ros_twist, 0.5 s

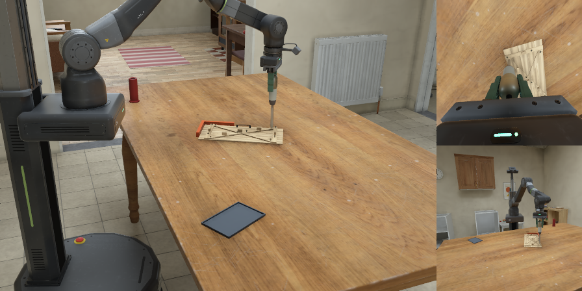R 712 181 938, 1 1 -100, -35 -94 -1, 34. Base. Camera 452 -1508 1420, 3 92 -39, 100 -3 0

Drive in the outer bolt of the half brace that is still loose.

twist: {linear: {x: 0.002, y: 0.001, z: -0.003}, angular: {x: 0.00, y: 0.00, z: 0.00}}
gripper: {position: 0.001}
cmd_vel: {linear: {x: 0.000, y: 0.000}, angular: {z: 0.000}}
